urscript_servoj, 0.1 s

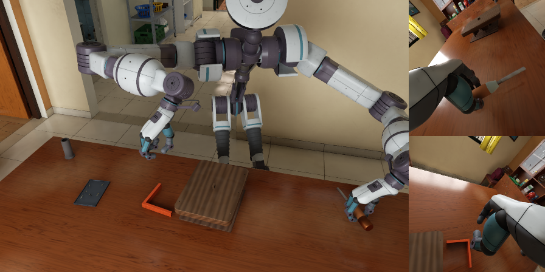R joints 153 75 -117 130 -116 102 -71, 591 -425 274, 0 0 -100, 51 -86 0, 10, tips 24 37 133, 26 80 135, 9 54 93. L joints 84 51 -53 86 -81 76 118, 751 278 54, 0 0 -100, -7 100 0, 28, tips 21 -31 153, 33 -79 154, 9 -79 154. Torso joints 392. Base. Camera 1517 -355 971, -82 8 -56, 11 99 -2
servoj([2.6742, 1.3167, -2.0445, 2.2713, -2.0222, 1.7731, -1.2475]) # right
rq_move(234) # right
set_thumb([0.024, 0.037, 0.133]) # right
set_index([0.026, 0.080, 0.135]) # right
set_middle([0.009, 0.054, 0.093]) # right
servoj([1.4611, 0.8834, -0.9287, 1.4943, -1.4085, 1.3225, 2.0597]) # left
rq_move(195) # left
set_thumb([0.021, -0.031, 0.153]) # left
set_index([0.033, -0.079, 0.154]) # left
set_middle([0.009, -0.079, 0.154]) # left
set_torso([0.392])
set_base([0.000, 0.000, 0.0000])

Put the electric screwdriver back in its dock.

rq_move(233) # right
set_thumb([0.024, 0.036, 0.134]) # right
set_middle([0.009, 0.055, 0.092]) # right
servoj([1.5035, 0.8922, -0.9168, 1.5165, -1.3919, 1.3680, 2.1020]) # left
rq_move(226) # left
set_thumb([0.024, -0.058, 0.145]) # left
set_index([0.031, -0.066, 0.150]) # left
set_middle([0.008, -0.067, 0.149]) # left
set_base([0.000, 0.000, 0.0003])
